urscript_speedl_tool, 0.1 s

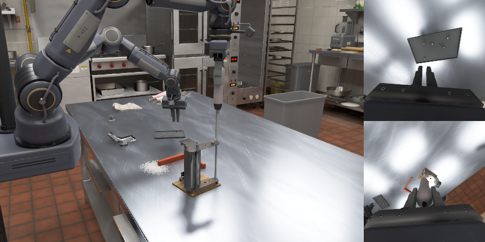R 113 171 978, -1 100 0, -22 0 -98, 35. L -31 452 1494, 6 95 32, -98 0 19, 10. Base. Camera 529, 0 30 96, 100 0 0

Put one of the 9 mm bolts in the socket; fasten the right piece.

speedl(in_tool([0.003, -0.002, 0.013, 0.00, 0.00, 0.00]), a=5) # right
rq_move(255) # right
speedl(in_tool([0.000, 0.000, 0.000, 0.00, 0.00, 0.00]), a=5) # left
rq_move(232) # left
set_base([0.000, 0.000, 0.00])
